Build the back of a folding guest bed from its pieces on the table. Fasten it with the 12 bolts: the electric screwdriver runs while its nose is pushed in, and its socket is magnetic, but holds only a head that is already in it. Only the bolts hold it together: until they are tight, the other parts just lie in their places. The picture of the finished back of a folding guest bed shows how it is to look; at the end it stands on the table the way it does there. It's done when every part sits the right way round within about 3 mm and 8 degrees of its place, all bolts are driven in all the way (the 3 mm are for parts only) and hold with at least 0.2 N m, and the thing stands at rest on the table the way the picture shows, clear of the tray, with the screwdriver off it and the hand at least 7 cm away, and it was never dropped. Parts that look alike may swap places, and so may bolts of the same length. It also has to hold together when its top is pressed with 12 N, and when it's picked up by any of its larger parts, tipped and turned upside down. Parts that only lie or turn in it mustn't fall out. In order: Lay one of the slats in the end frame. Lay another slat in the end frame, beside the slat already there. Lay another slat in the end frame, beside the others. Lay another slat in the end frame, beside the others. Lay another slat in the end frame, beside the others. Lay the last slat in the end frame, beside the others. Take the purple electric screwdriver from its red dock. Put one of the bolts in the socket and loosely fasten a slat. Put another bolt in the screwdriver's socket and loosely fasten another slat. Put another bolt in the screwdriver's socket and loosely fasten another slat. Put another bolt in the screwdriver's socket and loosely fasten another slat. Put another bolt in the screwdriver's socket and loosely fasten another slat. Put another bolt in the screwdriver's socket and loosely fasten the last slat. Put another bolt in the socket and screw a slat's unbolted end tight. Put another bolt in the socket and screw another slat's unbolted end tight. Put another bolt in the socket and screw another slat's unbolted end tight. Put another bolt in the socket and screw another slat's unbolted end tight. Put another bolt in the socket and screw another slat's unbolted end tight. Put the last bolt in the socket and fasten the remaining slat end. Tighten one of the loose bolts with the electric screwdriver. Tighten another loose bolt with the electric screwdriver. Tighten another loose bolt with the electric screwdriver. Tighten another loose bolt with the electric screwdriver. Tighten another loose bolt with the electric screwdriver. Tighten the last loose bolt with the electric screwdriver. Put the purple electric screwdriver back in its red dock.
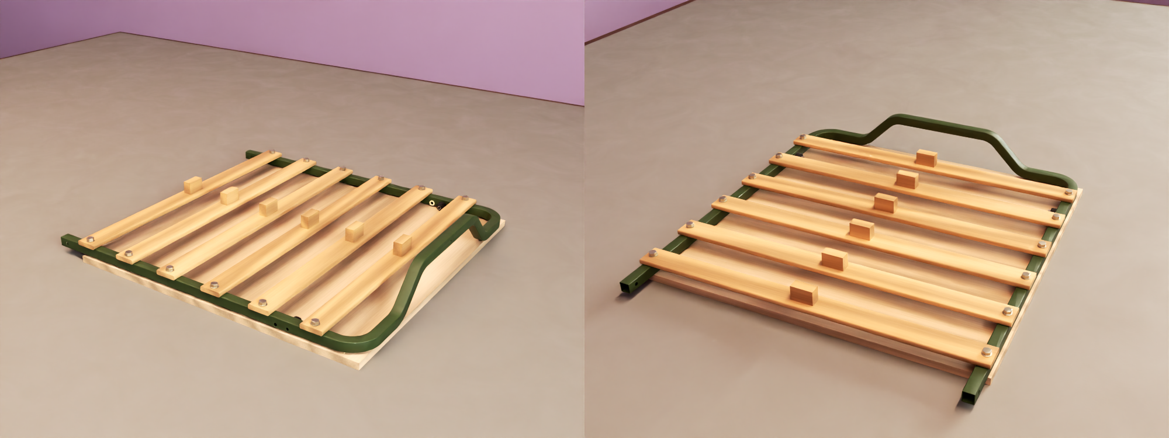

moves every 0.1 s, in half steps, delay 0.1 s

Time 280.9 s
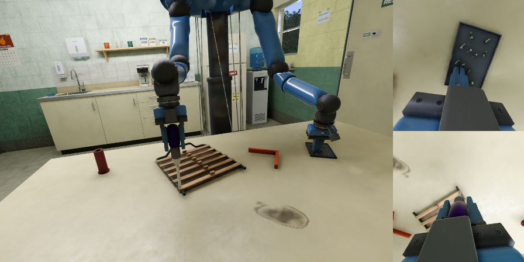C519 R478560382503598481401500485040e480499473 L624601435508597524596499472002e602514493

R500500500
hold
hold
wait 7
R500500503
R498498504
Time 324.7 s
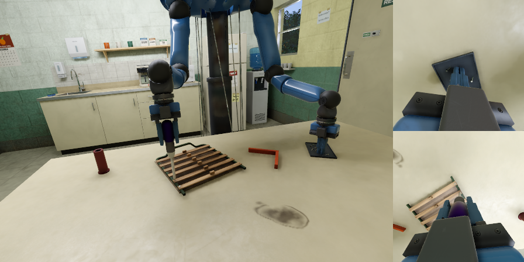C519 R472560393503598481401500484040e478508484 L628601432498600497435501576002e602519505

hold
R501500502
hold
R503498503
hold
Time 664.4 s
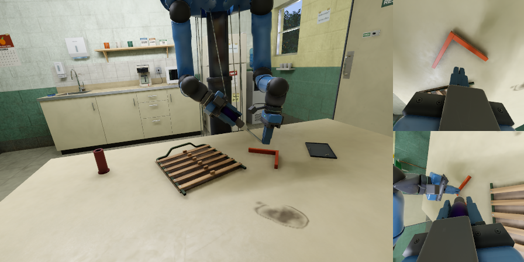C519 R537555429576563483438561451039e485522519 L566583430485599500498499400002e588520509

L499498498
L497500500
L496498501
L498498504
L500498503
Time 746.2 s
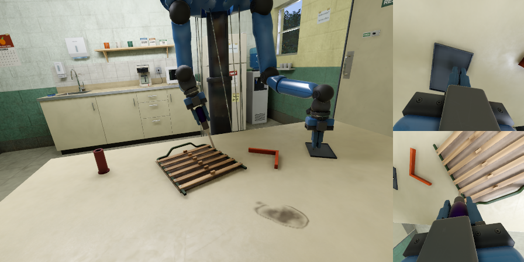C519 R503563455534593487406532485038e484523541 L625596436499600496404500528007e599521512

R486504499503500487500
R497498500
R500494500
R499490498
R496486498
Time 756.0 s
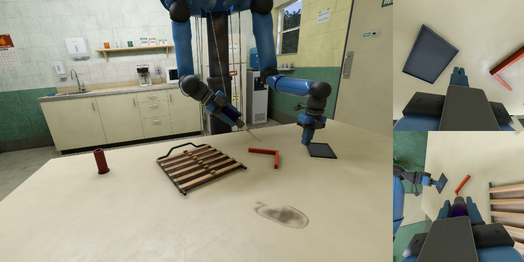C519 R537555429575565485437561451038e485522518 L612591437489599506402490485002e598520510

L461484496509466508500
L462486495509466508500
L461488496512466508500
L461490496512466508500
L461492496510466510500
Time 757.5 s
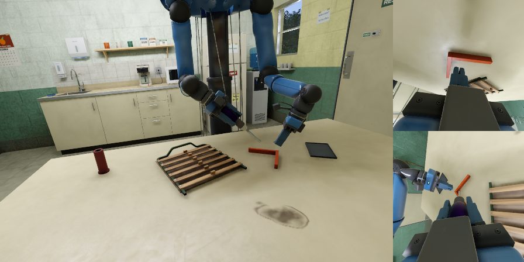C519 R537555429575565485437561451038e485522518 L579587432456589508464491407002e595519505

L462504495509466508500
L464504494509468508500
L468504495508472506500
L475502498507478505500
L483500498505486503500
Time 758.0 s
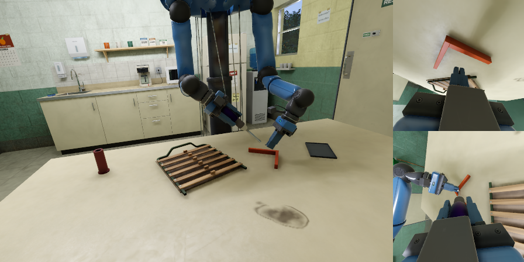C519 R537555429575565485437561451038e485522518 L570588431449586502493498400002e594520506

L493500498501492502500
hold
L501498502500500500500
hold
hold
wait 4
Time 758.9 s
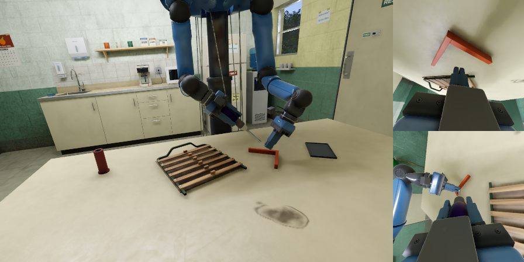C519 R537555429575565485437561451038e485522518 L568588430448585500498499400002e593520507

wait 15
L496496501
L491492502
L490490500
L490490500
L492490499
L494490499
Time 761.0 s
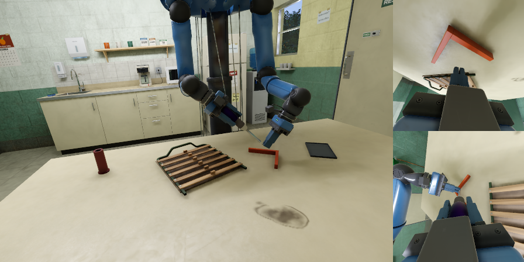C519 R537555429575565485437561451038e485522518 L566587430448585500498499400002e593520508

L496492501
L496496501
L496496501
hold
L500498503
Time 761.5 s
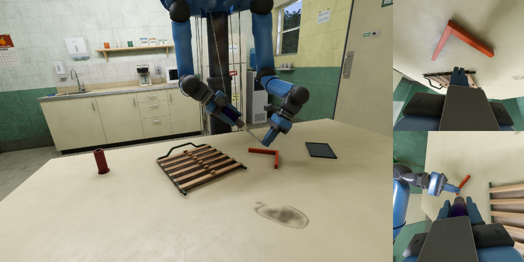C519 R537555429575565485437561451038e485522518 L565585430448585500498499400002e592520508

L500498503
L497498503
hold
L500498503
L501496502
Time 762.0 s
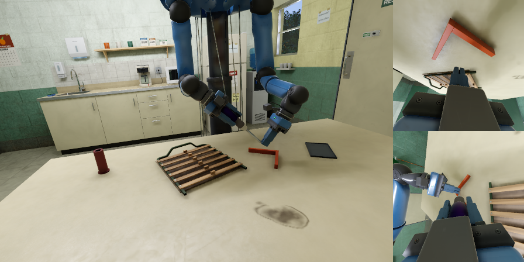C519 R537555429575565485437561451038e485522518 L564585430448585500498499400002e592520508

L500496497
L497498497
hold
L498500501
L500498503
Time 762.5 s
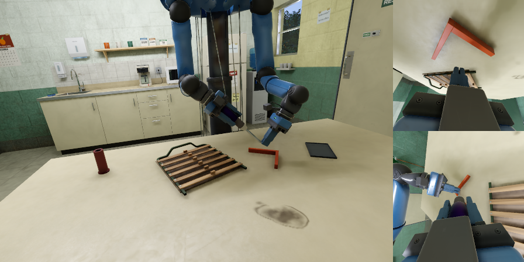C519 R536555429575565484437561451038e485522518 L564585430448585500498499400002e592520508

hold
R501498502
L499498498
R500500500509510498500
R500500497519520498500 L498498501
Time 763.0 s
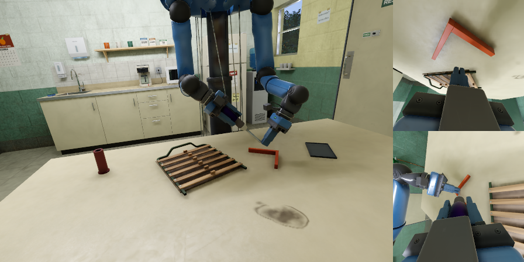C519 R536555429575565484437561452038e485522518 L564585430448585500498499400002e592520508

R500500497524526498500
R502500499527528498500 L497498503
R500502500527528498500
R500500500527528498500
R500502500527528498500
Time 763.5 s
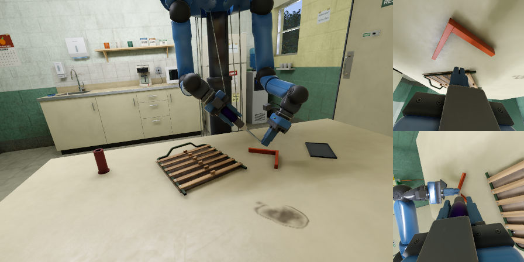C519 R536555428571569483429569485038e485522518 L564585430448585500498499400002e592520508

R501502502526528497500
R501502502526528497500 L497496500
R501500502527528498500
R500500500527528498500
R500502500527528498500
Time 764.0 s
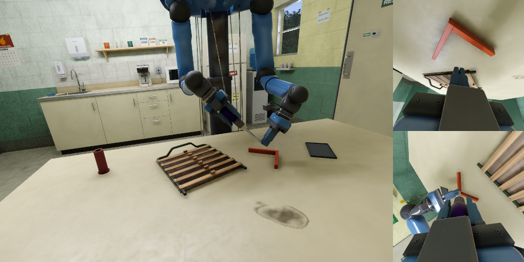C519 R535556428566573483430568522038e486522518 L564585430448585500498499400002e592520508

R501502502527528498500
R501502502526526497500 L497496500
R501500502512510498500
R503498500489490499500
R503498500479480499500
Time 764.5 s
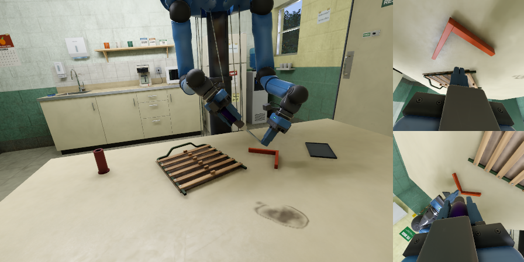C519 R535556428564576484436563545038e486522517 L564585430448585500498499400001e592520508

R503498500482482500500
R503500500490490500500
hold
hold
hold
hold
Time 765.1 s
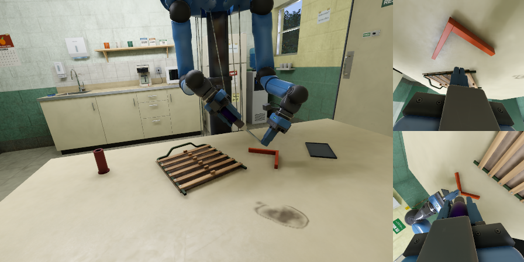C519 R535556428565574483432567531038e486522517 L564584430448585500498499400001e592520508

hold
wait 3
L500498500
L502500499
hold
L502498496
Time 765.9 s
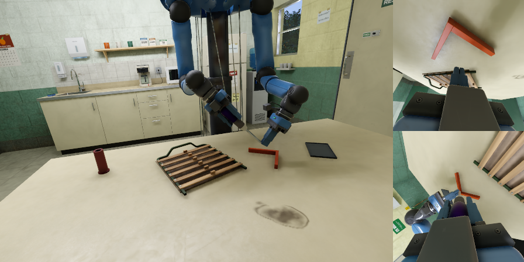C519 R535556428565574483432567531038e486522518 L564585430448585500498499400001e592520508

L500498497
L496500501
R500498503500498500500 L497500505
L501496507
L503496503
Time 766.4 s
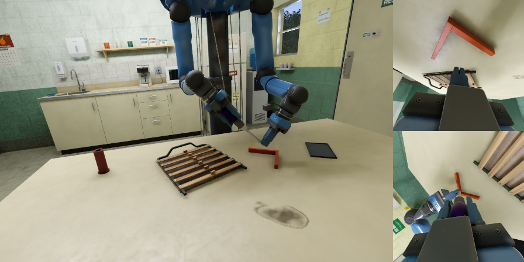C519 R535556429565574483432567530038e486522518 L564585430448585500498499400002e592520508

L503496497
L502498496
L499502498
L497502503
L498498504
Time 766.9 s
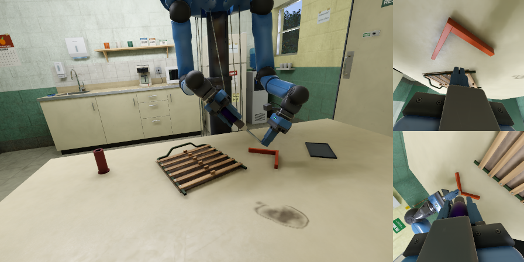C519 R535556428565574483432567530038e486522518 L564585430448585500498499400002e592520508

L500496503
L501496502
L502498499
hold
L497500500
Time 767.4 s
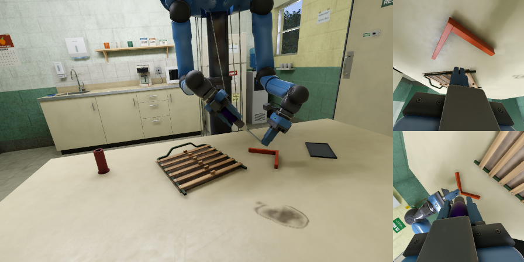C519 R535556428566573483433567530038e486522518 L564584430448585500498499400002e592520508

L497500503
R500498500492492499500
R502496499480480501500
R503496500474474500500
R504496499472474500500 L500498500
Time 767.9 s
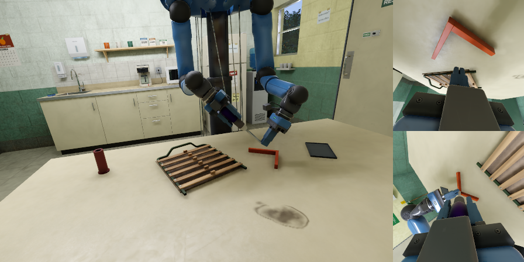C519 R536556428567572483430569517038e486522518 L564585430448585500498499400002e592520508

R504496499472474500500
R503496500472474500500
R503498500472474500500
R503496500473472499500
R500494500474472500500
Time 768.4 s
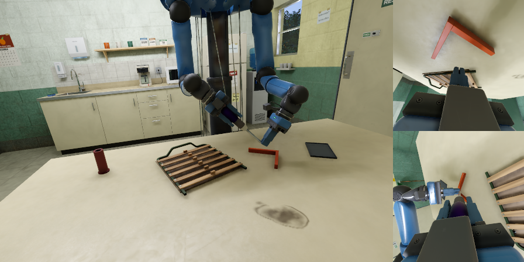C519 R536556428572568483430569480038e485522519 L564584430448585500498499400002e592520508

R501494502473474502500 L500498503
R501496502472474500500
R501496502472474500500
R501496502472474500500
R501496502473474502500
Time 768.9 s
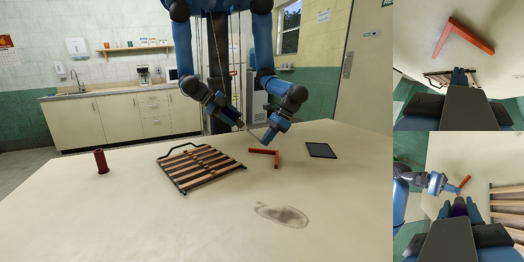C519 R537555429576564485440559446038e485522518 L564584430448585500498499400001e592520508

R500496500489490499500
R499498498512512498500
R499498498519522498500
R500498500517520499500
R500496500510512500500
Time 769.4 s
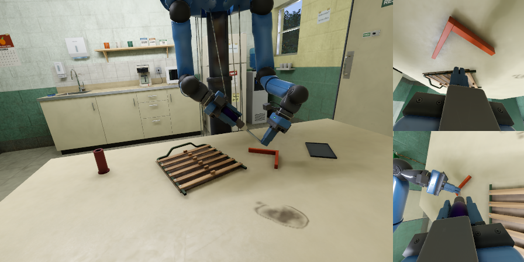C519 R537555429575564485439560447038e485522517 L564584430447585500498499400002e592520508

hold
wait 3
R498498501
hold
hold
hold
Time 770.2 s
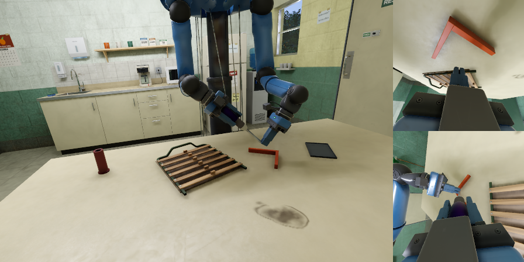C519 R537555429575565485438561451038e485522518 L564584430447585500498499400002e592520508

hold
hold
hold
L501500502500500500514
L501500502500500500509
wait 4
L500500500
L504506499
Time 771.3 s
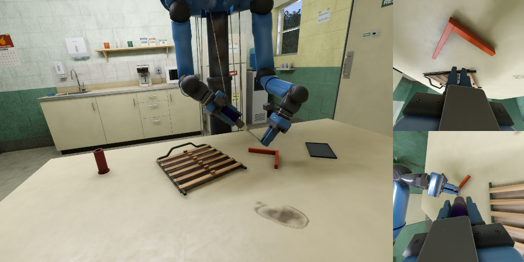C519 R537555429575564484437561451038e485522518 L564584430447585500498499400011e592520508

R498496501 L510510500
R491488502 L513510500
R486482501 L510508500
R490488500
hold
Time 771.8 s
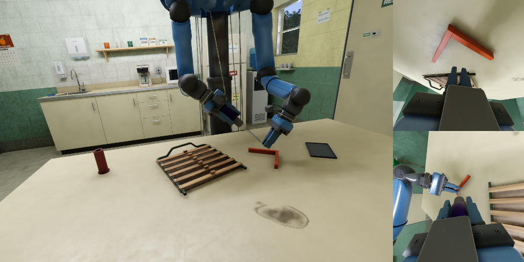C519 R535553429575564484437561451038e485522518 L566587430447585500498499400011e593520508

R498498501
hold
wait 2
R501496502
R500486500e500490500 L500490500e502488499
R500472500e500472500 L500472500e502472499
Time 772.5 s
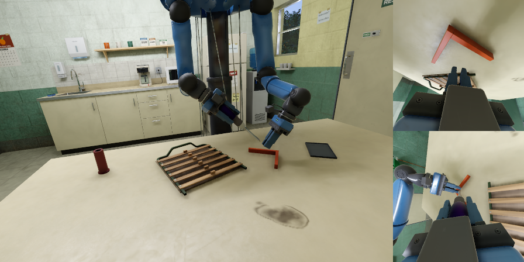C519 R535552429575564484437561451038e485522518 L566587430447585500498499400011e593520508

R498458501e500460500 L501460502e500458500
R500456503e500458500 L501458502e500456500
R500464503e500464500 L501466502e500464500
R501480502 L500480500
R500494500
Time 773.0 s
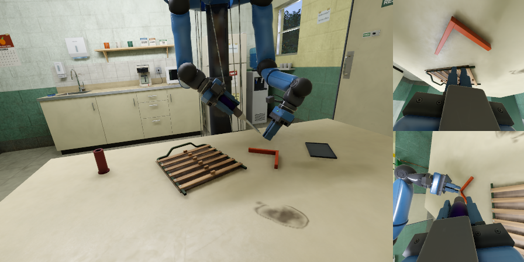C519 R535543429575564484437561451038e485512518 L567577430447585500498499400011e593511508

hold
hold
hold
hold
hold
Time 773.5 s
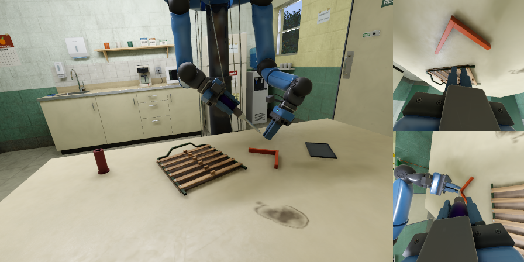C519 R535543429575564484437561451038e485512518 L566577430447585500498499400011e593510508

hold
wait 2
R498498504 L503500500499502498500
R493502514501504507500 L510500500498506494500
R485506526503506513500 L516498497495510491500
R476510538504508520500 L525500495493516485500
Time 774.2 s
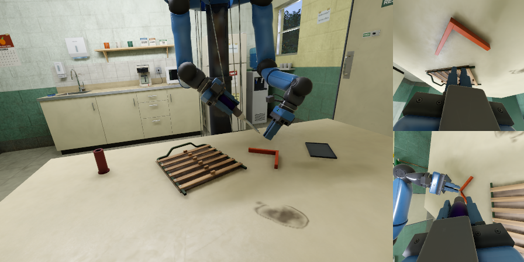C519 R534543430573566484435560452038e485512519 L567577430449586501496499400011e593510507

R471514547506512526500 L532502495491520479500
R468514550507514528500 L533500493489522478500
R467514551509512529500 L532500492488522476500
R464514551507512531500 L534500490488522476500
R465514549507512531500 L535502489489522478500
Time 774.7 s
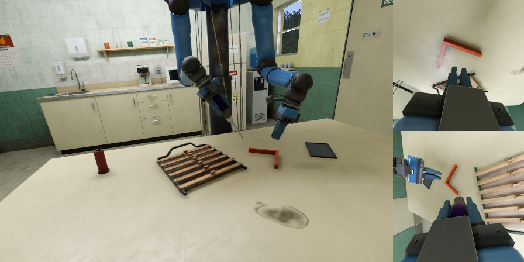C519 R525547442552583481418543463038e484514531 L576577428466594501477492403011e592510506

R467516551507514531500 L538502489490522475500
R466516554507514531500 L539500491490524475500
R465514552509512529500 L536498494489524478500
R465512549507512528500 L535498492489522478500
R470510545506512526500 L535498489488522476500
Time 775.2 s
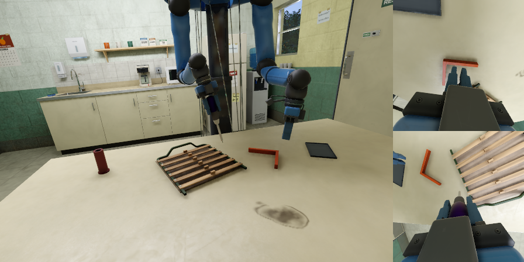C519 R515552456523596482405518476038e482514542 L586578426488599496454491411011e592510507

R473510540505510522500 L535496486488522476500
R480506529504506517500 L534496488488522476500
R487502519503504510500 L534498488489522478500
R495500509501502504500 L531500490491520479500
L526500491492518481500
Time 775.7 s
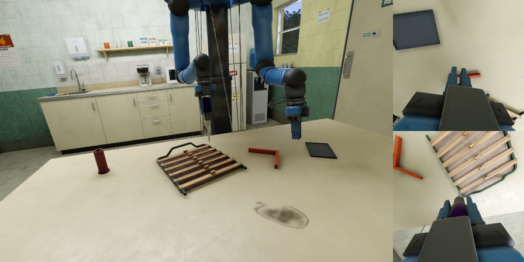C519 R508555465503599484401500484038e479513548 L596577422508599486435495424011e591511509

L519498492494512487500
L512496495495508491500
hold
L501500502
hold
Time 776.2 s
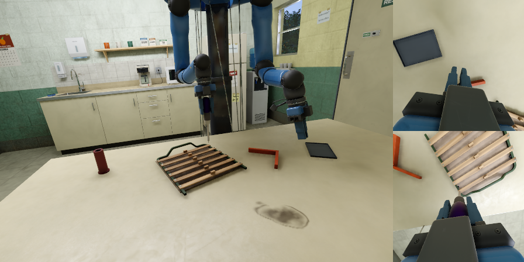C519 R508555465502599484401500484038e479513548 L600577421518596480427500432011e591511511

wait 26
R500500503501500502500
R499506508
R500508510
R501508507
R501506502
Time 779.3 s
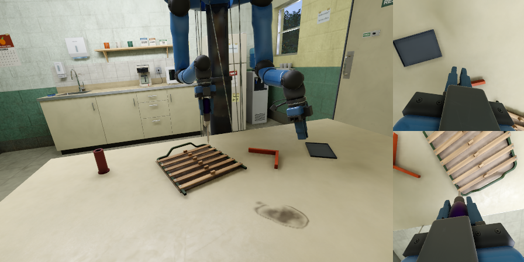C519 R508556466502599485401499484038e478513549 L600577421518596480427499431011e591511511

R500504500
R500502500
R501502502
R501502502
hold
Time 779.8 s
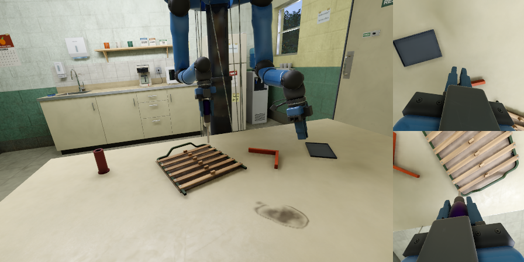C519 R508558466502599484401499484038e478512550 L600577421518596480427499431011e591511511

R500500500
hold
R500500500
R498500501
hold
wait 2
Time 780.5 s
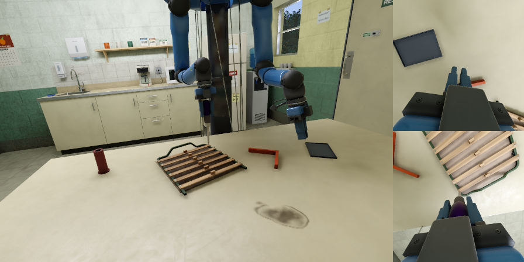C519 R508559467502599484401499484038e478512550 L600577421518596480427499431011e591511511

hold
hold
hold
hold
R498502501
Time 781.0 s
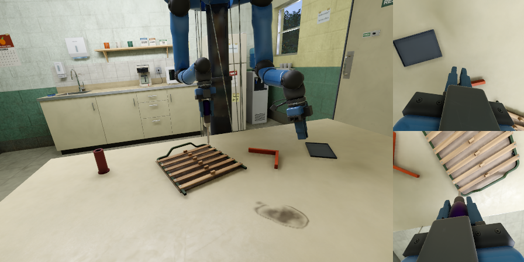C519 R508559467502599484401499484038e478512550 L600577421518596480427499431011e591511511

hold
R497502503
hold
hold
hold
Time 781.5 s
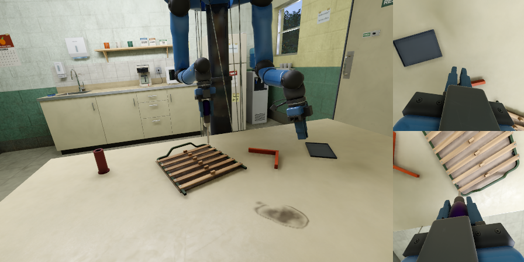C519 R508559467502599484401500484038e478512550 L600577421518596480427499431011e591511511

hold
hold
hold
R500498500
R500496500
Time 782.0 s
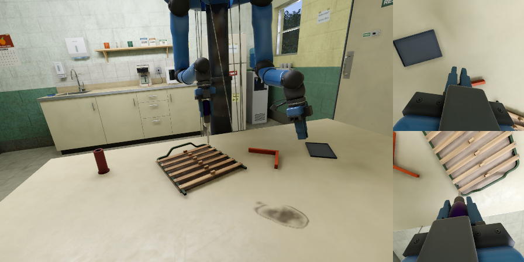C519 R508559467502599484401500484038e478512550 L600577421518596480427499431011e591511511

R500496497
R502496496
R503498497
hold
R501498502
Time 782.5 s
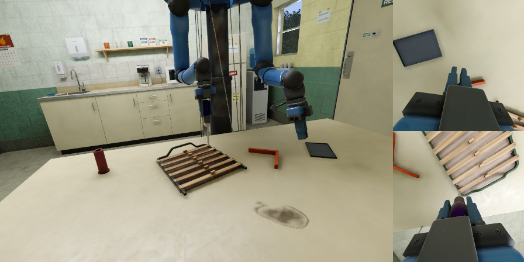C519 R508559466502599485401499484038e478513549 L600577421518596480427499431011e591511511

R501500502
hold
hold
R500498500
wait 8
R500502503
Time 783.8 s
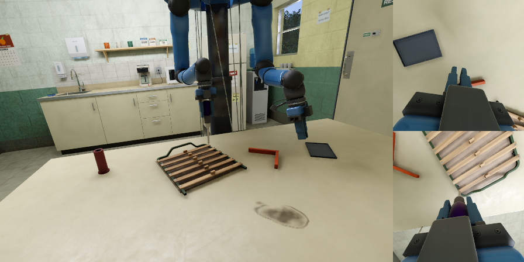C519 R509559466502599484401499484038e478513549 L600577421518596480427499431011e591511511

R500504503
R498504501
hold
R498500501
hold
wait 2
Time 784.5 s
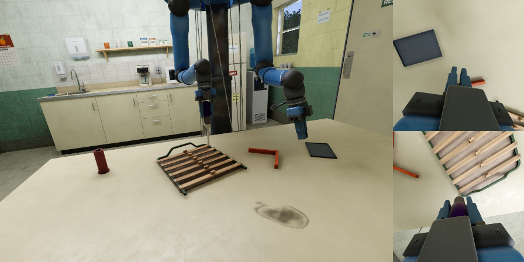C519 R508560466502599484401499484038e478512550 L600577421518596480427499431011e591511511

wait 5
R500500500
R500500497
R502500496
R503498495
hold
hold
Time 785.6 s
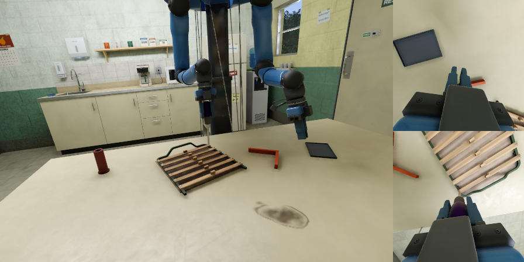C519 R509560466502599485401499484038e478513549 L600577421518596480427499431011e591511511

R500500500
R498500501
hold
R498500501
R498500501
